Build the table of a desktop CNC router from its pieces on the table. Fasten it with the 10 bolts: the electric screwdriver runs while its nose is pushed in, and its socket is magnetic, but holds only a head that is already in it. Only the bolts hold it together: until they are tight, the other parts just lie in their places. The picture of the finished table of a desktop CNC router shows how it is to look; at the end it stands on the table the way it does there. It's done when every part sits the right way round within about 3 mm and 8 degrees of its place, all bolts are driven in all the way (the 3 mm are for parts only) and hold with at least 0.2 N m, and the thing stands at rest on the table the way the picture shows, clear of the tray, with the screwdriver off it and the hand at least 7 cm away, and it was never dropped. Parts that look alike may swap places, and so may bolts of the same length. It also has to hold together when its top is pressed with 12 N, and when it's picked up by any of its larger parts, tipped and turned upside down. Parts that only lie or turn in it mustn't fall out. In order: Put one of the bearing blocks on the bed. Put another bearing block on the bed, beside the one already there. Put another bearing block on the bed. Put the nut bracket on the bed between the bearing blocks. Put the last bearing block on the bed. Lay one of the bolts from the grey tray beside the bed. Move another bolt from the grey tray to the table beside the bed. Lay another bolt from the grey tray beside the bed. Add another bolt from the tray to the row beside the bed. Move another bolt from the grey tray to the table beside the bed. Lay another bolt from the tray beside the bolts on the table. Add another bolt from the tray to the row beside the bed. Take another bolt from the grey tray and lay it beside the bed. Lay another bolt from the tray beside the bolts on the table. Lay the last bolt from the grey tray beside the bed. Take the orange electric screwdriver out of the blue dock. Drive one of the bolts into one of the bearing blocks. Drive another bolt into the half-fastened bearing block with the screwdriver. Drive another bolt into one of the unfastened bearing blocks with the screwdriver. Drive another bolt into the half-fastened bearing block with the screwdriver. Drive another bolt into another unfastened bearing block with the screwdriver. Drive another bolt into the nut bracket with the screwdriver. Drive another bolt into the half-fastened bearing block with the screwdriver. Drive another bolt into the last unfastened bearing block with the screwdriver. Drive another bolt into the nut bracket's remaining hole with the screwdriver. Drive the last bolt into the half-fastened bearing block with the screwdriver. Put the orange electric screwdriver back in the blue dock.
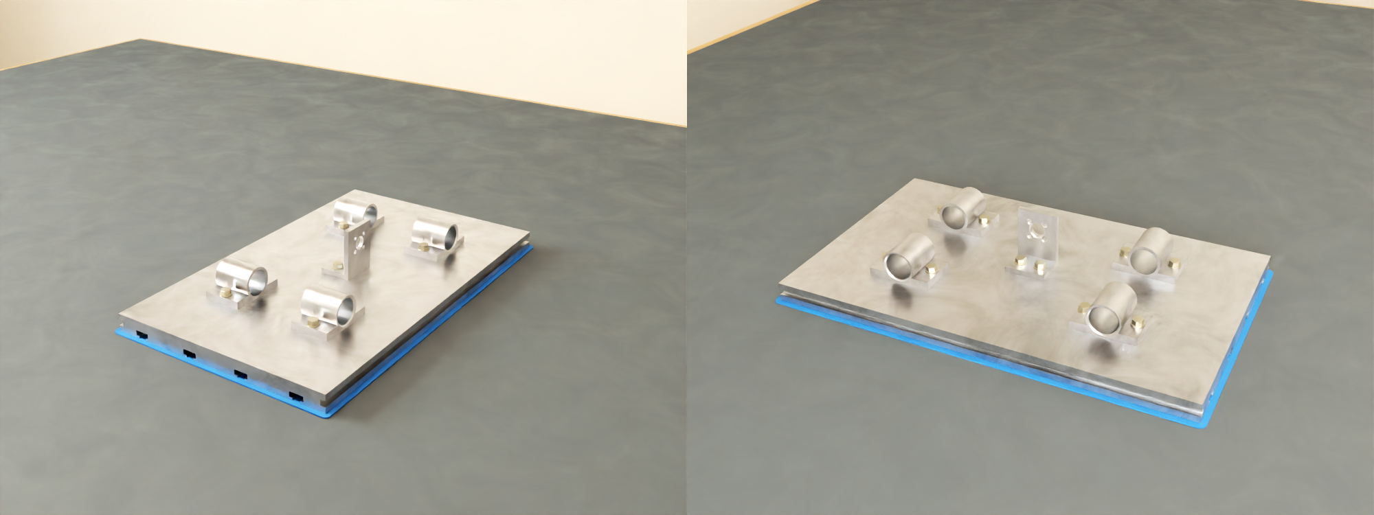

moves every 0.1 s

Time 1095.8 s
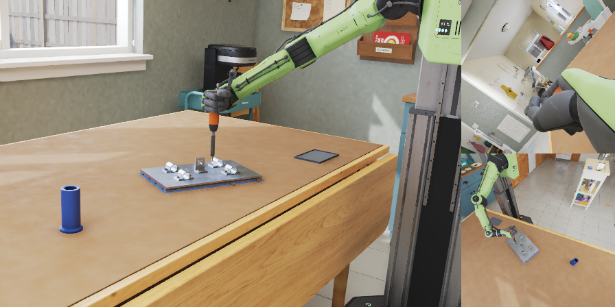C514 R502563629549500413413496451000t535565602i521539566m506538566r491535560e560530697

R500503500i500508492
R500502499500501500500r499508494
R500503499500501500500
R500502500501501501500
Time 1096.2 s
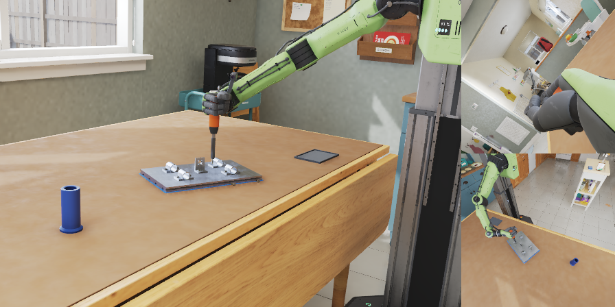C514 R502565629548500412412496452000t535565602i520540566m506538566r491535560e561531697

R500501500501501501500
R500500500
Rr499507494
hold
hold
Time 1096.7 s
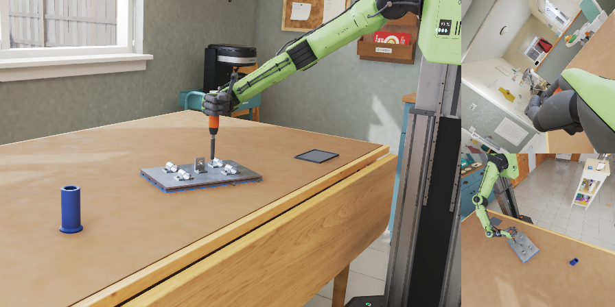C514 R502565629547500412412495453000t535565602i520540566m506538566r491535560e561531697

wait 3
Rr499507493
hold
Ri501508491
R501500500
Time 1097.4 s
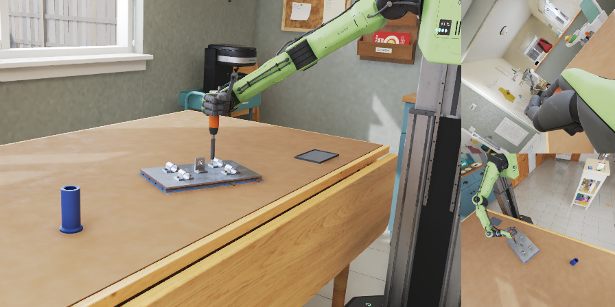C514 R502565629547500412412495453000t535565602i520540566m505538566r490535560e561531697

R501502500
R502503500501501500500
R501502500
hold
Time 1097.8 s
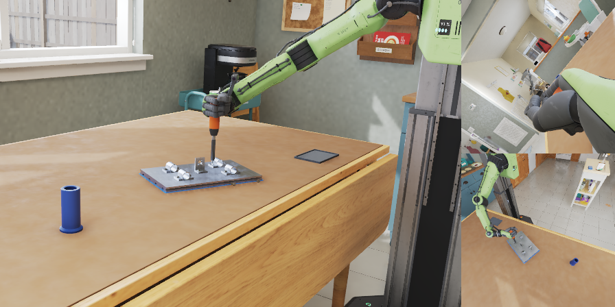C514 R502566629547501412412496453000t535565602i520539566m505538566r490535560e561532697

hold
hold
hold
hold
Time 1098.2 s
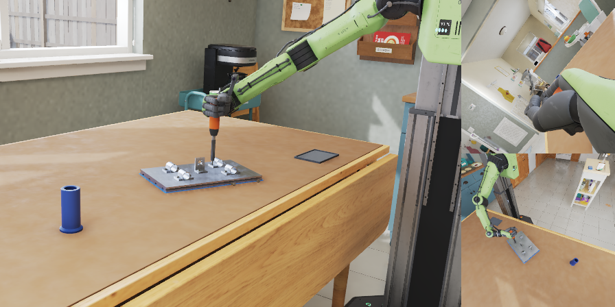C514 R502566629547501412412495453000t535565602i520539566m505538566r490535560e561532697

hold
R500501499501501500500
R499503499501502500500
R499504500500502500500r499508494
R499503500500502500500
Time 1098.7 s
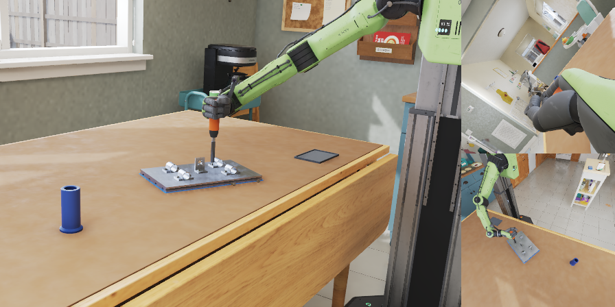C514 R502568629545500411411495455000t535565602i520539566m505538566r490535560e562533696

R500503499
R501503498501501500500
R501503498501501500500
R501504499i502508492
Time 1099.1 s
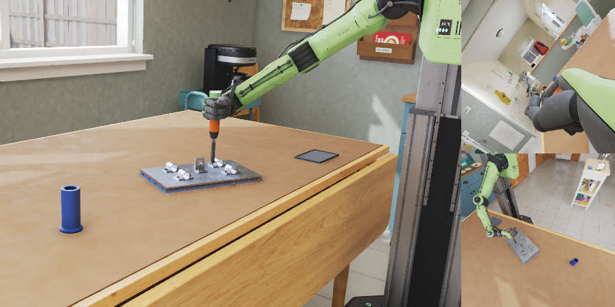C514 R502568628544502410410495456000t535565602i520539566m506538566r490535560e562533696

R500504500500501499500
R500504500499501499500i501508492
R501504500499501499500
hold
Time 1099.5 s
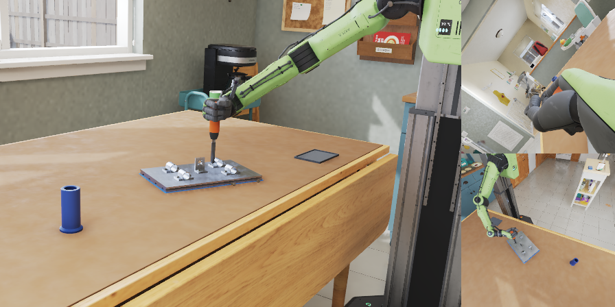C514 R502569628543502410410495457000t535565602i521539566m506538566r490535560e562533696

R500503500
hold
hold
hold
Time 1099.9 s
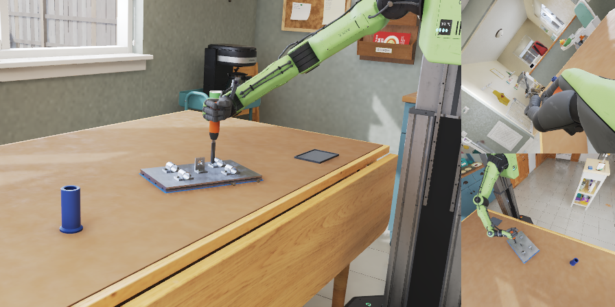C514 R502569628543503410410495457000t535565602i521540566m506538566r490535560e562533696

R500503500499501499500
hold
hold
R500503501
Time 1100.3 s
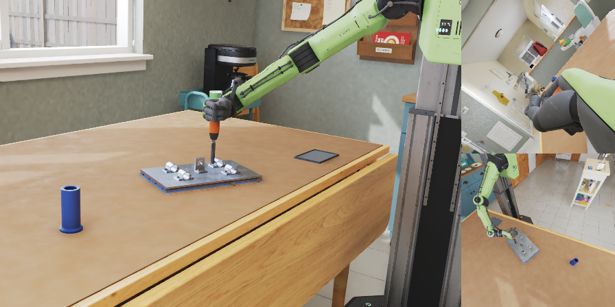C514 R502569628543503410410495457000t535565602i521540566m506538566r490535560e562534696

hold
hold
R500503500r500507493
Ri500508492
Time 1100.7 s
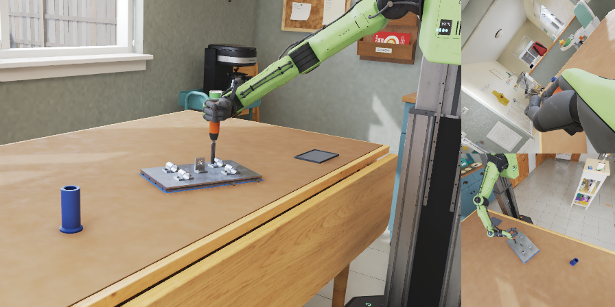C514 R502570628542503409410495458000t535565602i521540566m506538566r491535560e562534696

hold
R501504501499501498500
hold
hold
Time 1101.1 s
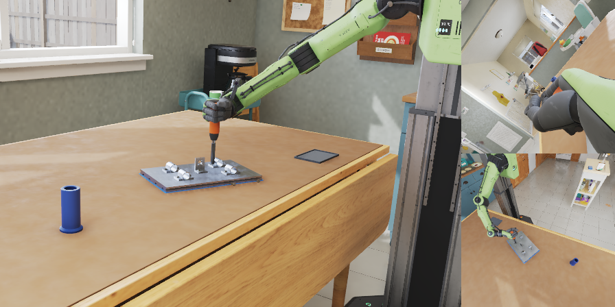C514 R502570628542503409410495458000t535565602i520540566m506538566r491535560e562534696

R500503500r499507493
hold
hold
Rm499508493
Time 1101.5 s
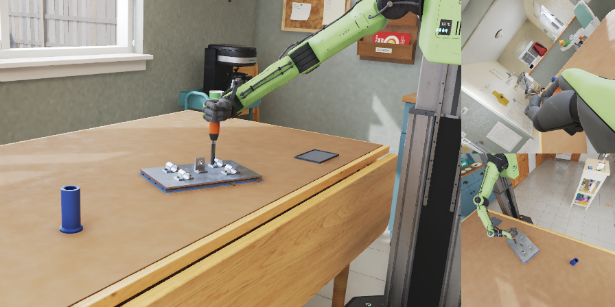C514 R502570628542503409410495458000t535565602i520540566m506538566r491535560e562534696

R500504500i501508492
hold
R500504501
R500504501499501498500
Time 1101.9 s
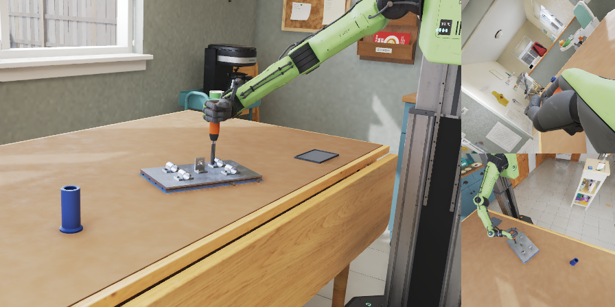C514 R502570628542503409409495458000t535565602i520540566m505538566r491535560e563534696

hold
hold
hold
hold
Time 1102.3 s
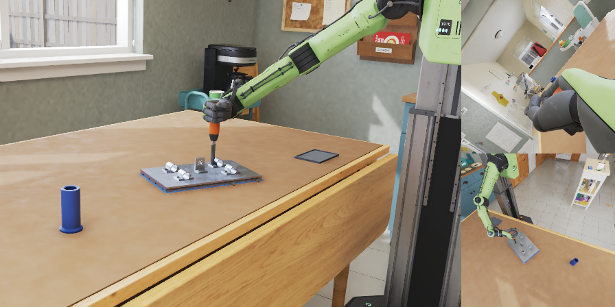C514 R502570628542503409409495458000t535565602i520540566m505538566r491535560e563534696

hold
Rr499507494
hold
Rm500509493
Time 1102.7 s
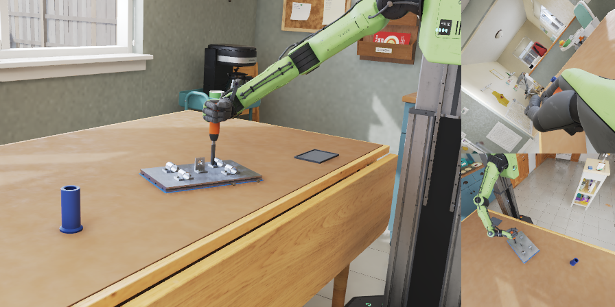C514 R502570628542503409409495458000t535565602i520539566m505538566r490535560e563534696

R500504500499502498500
hold
hold
R500503501499501498500m500509493
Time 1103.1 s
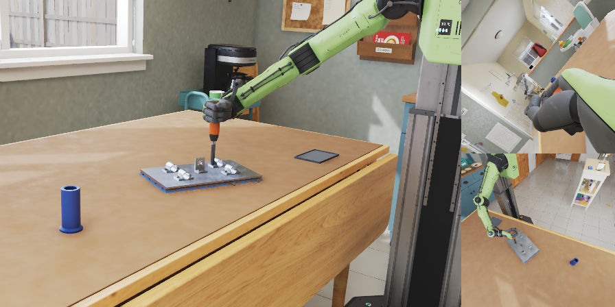C514 R502570628542503409409495458000t535565602i520539566m505538566r490535560e563534696

hold
hold
hold
hold
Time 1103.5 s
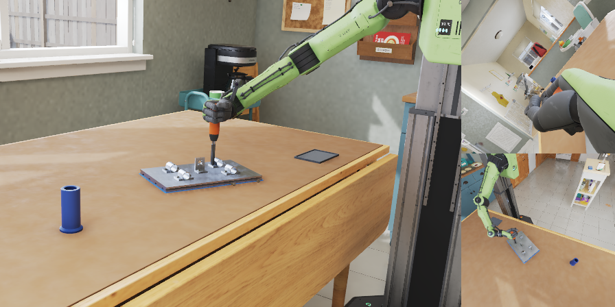C514 R502570628542503409409495458000t535565602i520540566m506538566r490535560e563534696

Rr499507493
hold
hold
Ri501508492
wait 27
Rm499509494
hold
hold
hold
Rm500509493
hold
Rr500508493
hold
hold
hold
hold
hold
hold
hold
hold
Rr499507493
hold
hold
hold
hold
hold
hold
hold
Rr499507493
Rm500508492
hold
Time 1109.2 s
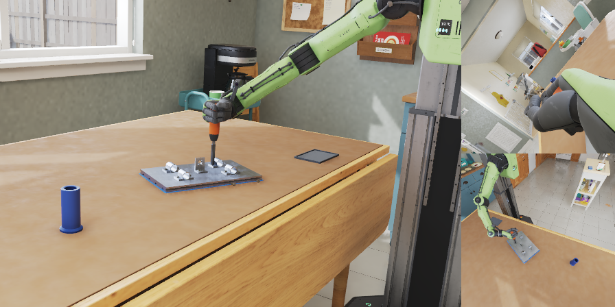C514 R502570628542503409409495458000t535565602i520539566m505538566r490535560e563534696

hold
hold
Rm500509493
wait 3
Ri500508493
R500502501
R499500501
R499498502499500498500
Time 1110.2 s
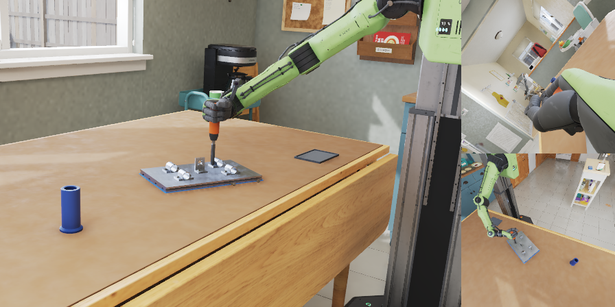C514 R502570628541502409409495459000t535565602i520540566m506538566r490535560e563534696

R499496502499499498500
R499494502499498499500r499507494
R500491501500497500500i501508492
R501490500501497500500
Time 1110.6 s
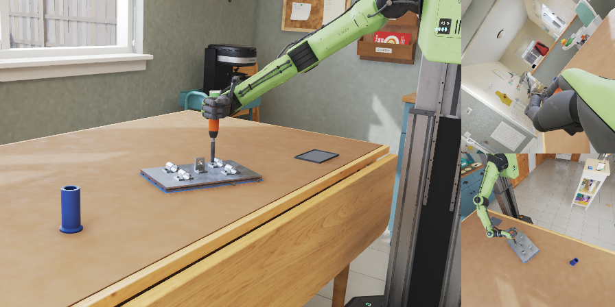C514 R502567629544501410410495456000t535565602i520540566m506538566r490535560e562533696

R500489500501496499500
R499488499501496500500
R498486498500497500500m499509493
R498483498500497500500
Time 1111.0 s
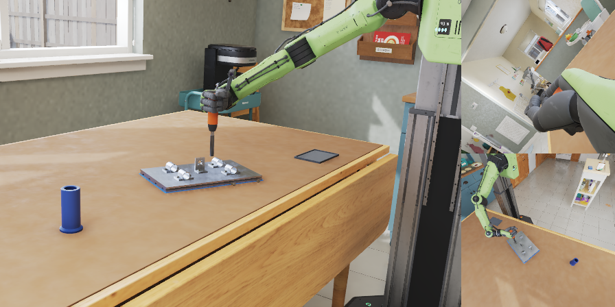C514 R501562628549500413413496451000t535565602i520540566m505538566r490535560e560530697

R498485497501497501500
R498494494502499503500i502508492
R498502490503501506500
R499506487505503508500
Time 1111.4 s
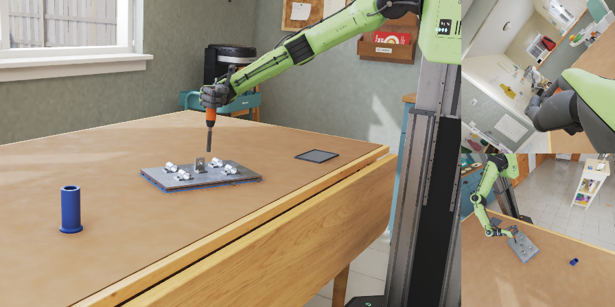C514 R500560625549506413413492451000t535565602i521540566m505538566r490535560e558527697

R499507484506504510500
R500508481507504513500m500509493
R501510479507505514500
R500510477507505515500
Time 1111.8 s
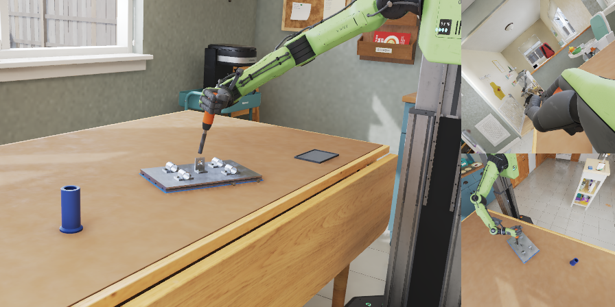C514 R500564618542520411413482455000t535565602i521540566m505538566r490535560e559528698

R501509476508505516500i500508492
R501508475508505517500
R501505475506505517500
R501504475505506517500
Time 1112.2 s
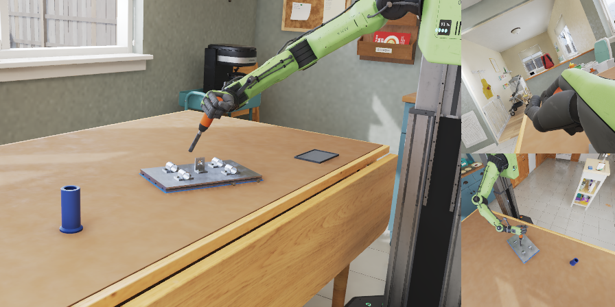C514 R501569606527537411417462459000t535565602i520540566m505539566r490535560e560531697

R501503473505506518500
R501502471505506518500r499507493
R501502469505506517500
R502500467504507517500m500508492
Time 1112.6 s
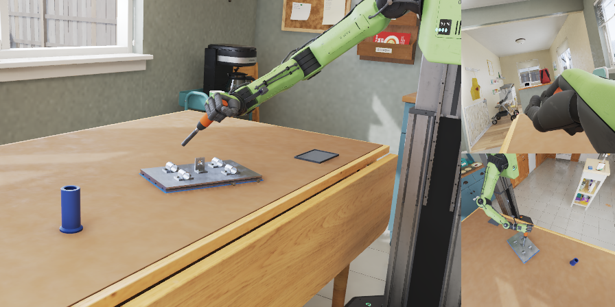C514 R501570594507547412425444464000t535565602i520540566m505538566r490535560e564538693

R502499463504508517500
R504500458504509516500
R507505454505509514500
R511510453506510510500
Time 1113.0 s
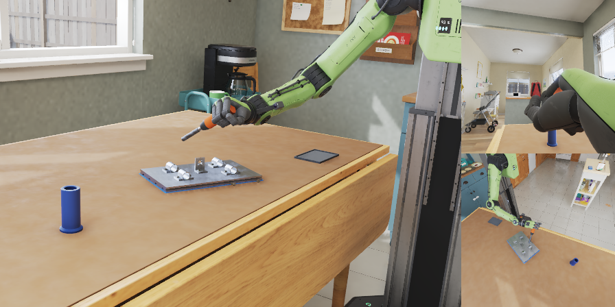C514 R503572576484550415435430471000t535565602i520540566m505538566r490535560e570550680

R515517454509509506500r500508494
R521525462511508501500i501507491
R525531471513506497500
R527536482515505495500e525519481
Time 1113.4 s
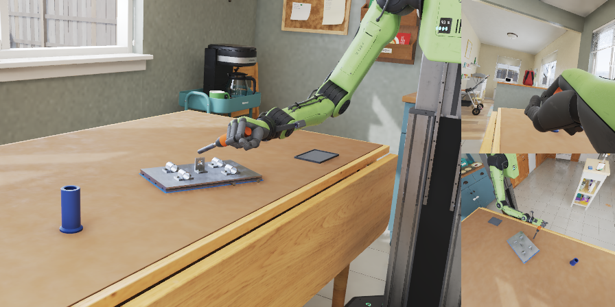C514 R512584561475563426432435468000t535565602i520540566m505538565r491535560e582561664

R529538491515503493500m500509493
R530538498515502492500
R530534502514502492500i501508492
R528531505513501492500
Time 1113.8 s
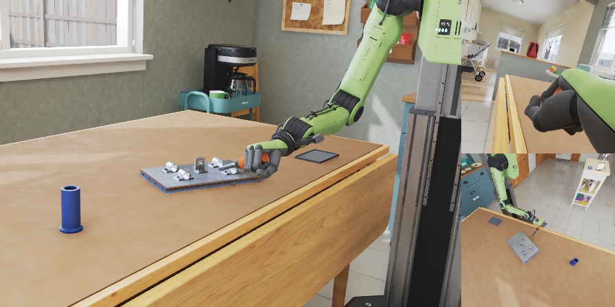C514 R524600561481579442424451458000t535565602i520540566m506538566r491535560e591567660

R525527507512501493500
R522524509510500494500r499507494
R520520509509500495500
R516515508508500496500
